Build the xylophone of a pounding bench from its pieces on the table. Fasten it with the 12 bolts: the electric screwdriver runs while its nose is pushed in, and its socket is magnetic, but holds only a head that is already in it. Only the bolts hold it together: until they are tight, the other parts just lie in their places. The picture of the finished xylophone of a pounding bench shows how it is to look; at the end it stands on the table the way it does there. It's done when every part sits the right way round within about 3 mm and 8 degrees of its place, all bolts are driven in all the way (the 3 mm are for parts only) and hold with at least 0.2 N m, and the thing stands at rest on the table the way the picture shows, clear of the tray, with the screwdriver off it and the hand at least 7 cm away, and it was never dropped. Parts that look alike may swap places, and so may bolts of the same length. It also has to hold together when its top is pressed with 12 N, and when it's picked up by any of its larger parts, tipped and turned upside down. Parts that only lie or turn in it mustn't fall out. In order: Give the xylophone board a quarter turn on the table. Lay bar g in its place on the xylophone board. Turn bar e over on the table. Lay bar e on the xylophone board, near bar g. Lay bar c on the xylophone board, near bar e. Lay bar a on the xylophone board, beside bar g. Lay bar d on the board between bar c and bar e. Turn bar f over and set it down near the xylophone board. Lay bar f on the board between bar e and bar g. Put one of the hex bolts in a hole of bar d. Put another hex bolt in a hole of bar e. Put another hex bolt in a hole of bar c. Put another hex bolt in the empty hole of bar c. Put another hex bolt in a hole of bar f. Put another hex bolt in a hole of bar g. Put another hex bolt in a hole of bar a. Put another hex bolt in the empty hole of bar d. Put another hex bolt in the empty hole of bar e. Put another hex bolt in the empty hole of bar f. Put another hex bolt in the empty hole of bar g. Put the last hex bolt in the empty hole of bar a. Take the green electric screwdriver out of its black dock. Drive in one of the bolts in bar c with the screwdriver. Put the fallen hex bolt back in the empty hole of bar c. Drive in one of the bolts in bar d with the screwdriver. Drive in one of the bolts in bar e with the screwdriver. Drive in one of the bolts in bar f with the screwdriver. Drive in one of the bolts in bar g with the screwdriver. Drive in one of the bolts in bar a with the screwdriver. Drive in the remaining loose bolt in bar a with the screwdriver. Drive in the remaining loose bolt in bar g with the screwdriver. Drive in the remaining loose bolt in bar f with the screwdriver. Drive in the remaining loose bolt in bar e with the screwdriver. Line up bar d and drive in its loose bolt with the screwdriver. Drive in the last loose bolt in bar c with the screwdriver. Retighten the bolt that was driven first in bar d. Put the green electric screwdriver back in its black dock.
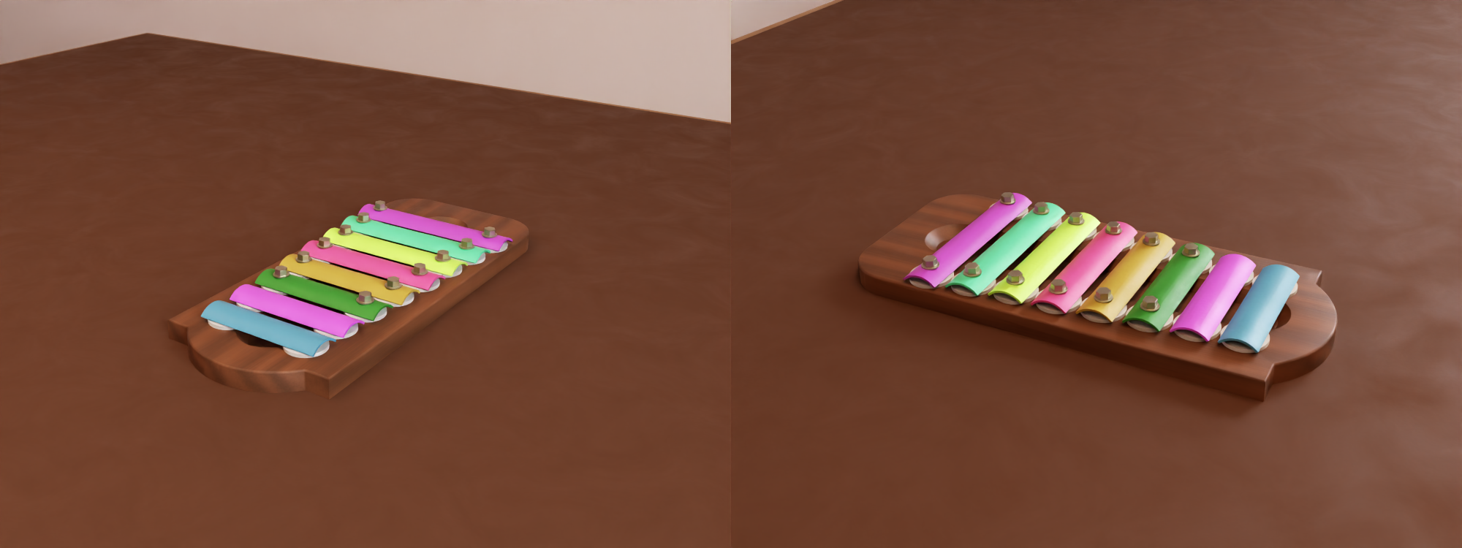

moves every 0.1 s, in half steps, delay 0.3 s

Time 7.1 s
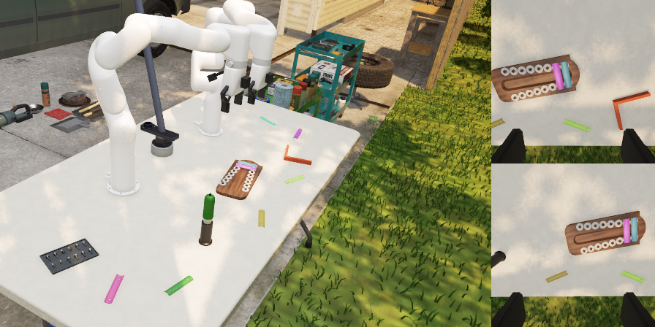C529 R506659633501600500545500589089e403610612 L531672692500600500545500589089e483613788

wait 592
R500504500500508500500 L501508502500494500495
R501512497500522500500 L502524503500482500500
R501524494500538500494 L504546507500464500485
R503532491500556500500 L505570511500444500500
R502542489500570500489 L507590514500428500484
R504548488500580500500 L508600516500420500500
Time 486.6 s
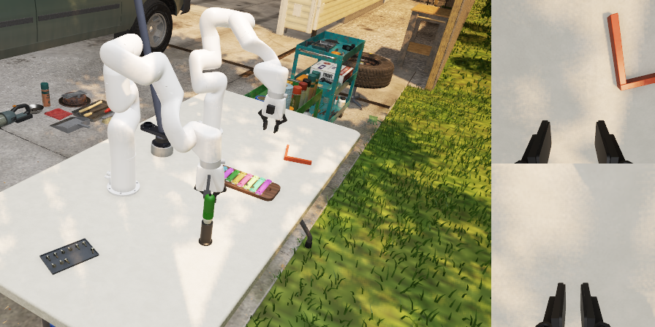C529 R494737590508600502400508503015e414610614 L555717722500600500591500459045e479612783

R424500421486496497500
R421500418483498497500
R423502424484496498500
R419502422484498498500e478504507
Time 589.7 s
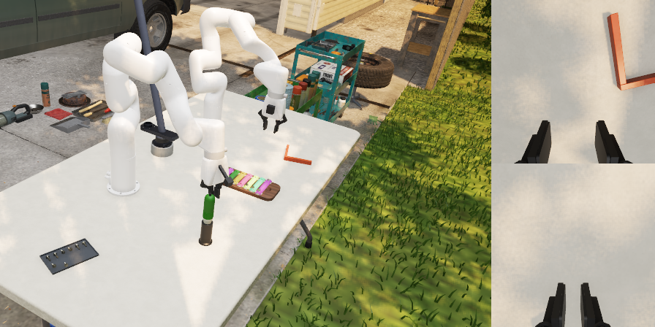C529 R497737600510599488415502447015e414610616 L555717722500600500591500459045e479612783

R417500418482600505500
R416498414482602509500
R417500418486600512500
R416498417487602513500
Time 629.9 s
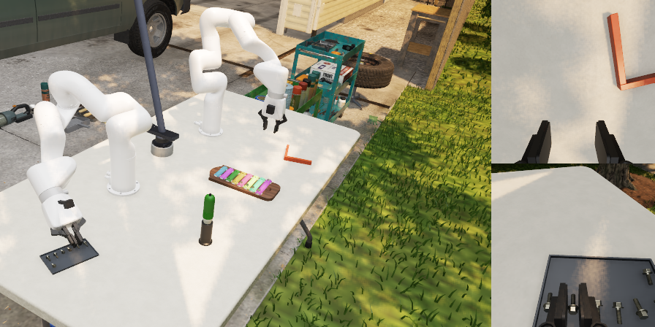C529 R395744527563550440431500428010e345668651 L555717722500600500591500459045e479612783

R588490499544502545500
R604498508546506548500
R605498517545510547500
R606502533543514539500
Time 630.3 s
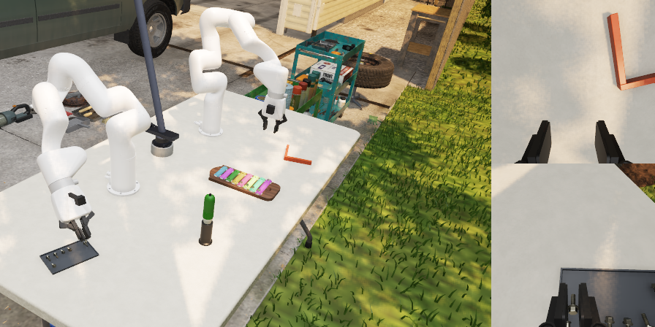C529 R405737526551570450430501429010e350645640 L555717722500600500591500459045e479612783

R598504546538520532500
R595504560530526523500e576478502
R592498566524530518500
R587496570518534512500
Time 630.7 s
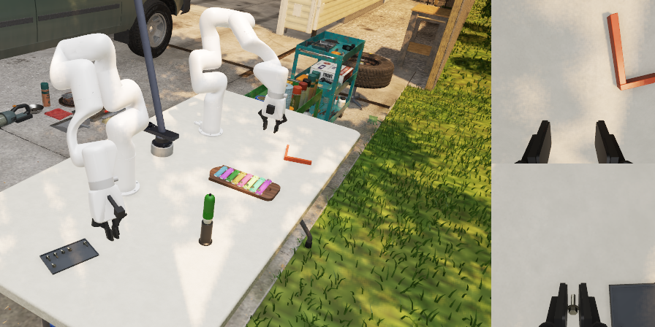C529 R426737531523594473423501436010e384614616 L555717722500600500591500459045e479612783

R584492572514534507500
R580494577512534504500
R578492578511534502500
R579494582511536502500
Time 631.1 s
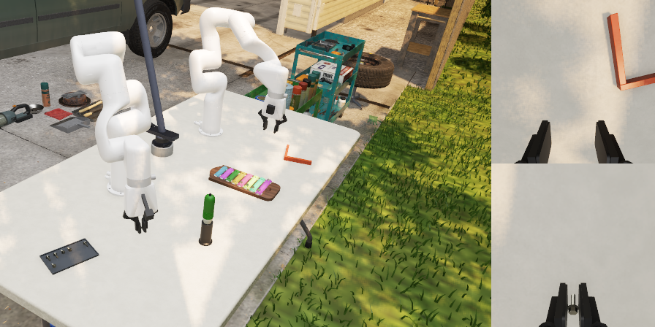C529 R445737545507599486411500455010e397611617 L555717722500600500591500459045e479612783

R576494579510536501500
R575496580508534502500
R572496584508532502500
R571496585509530499500
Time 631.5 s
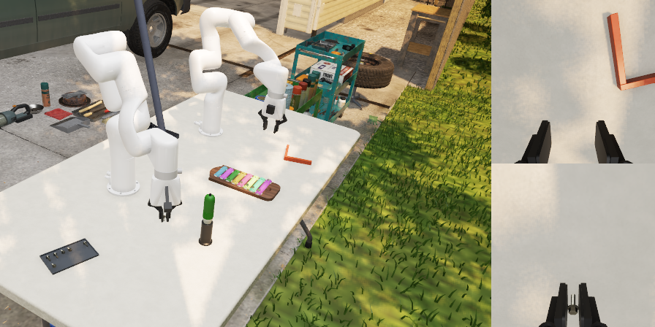C529 R461736562502600492402501479010e398611619 L555717722500600500591500459045e479612783

R572496584508528497500
R568498584506526498500
R570496588506524498500
R564498589506522498500
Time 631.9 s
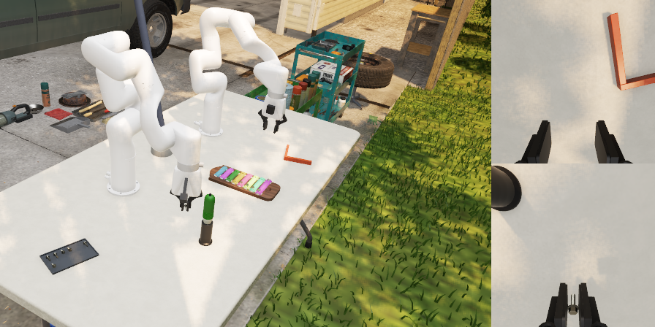C529 R477735579501600498400501502010e403610618 L555717722500600500591500459045e479612783

R562496591506518498500
R559496593504516499500
R562496593504516499500
R559498593503514498500
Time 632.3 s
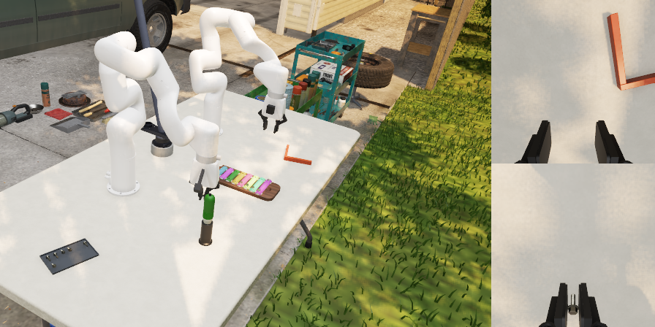C529 R491735598501600502402501519010e410610618 L555717722500600500591500459045e479612783

R555496591503514498500
R556496595503514498500
R555498591503514498500
R552500590503512498500
